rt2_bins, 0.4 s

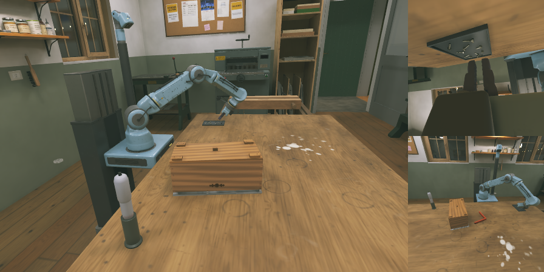R 465 376 50, -65 4 -76, -5 -100 0, 10. Base. Camera 661 -1092 479, -20 91 -35, 98 19 -5

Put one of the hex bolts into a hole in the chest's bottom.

0 111 122 123 130 169 109 218 128 128 128
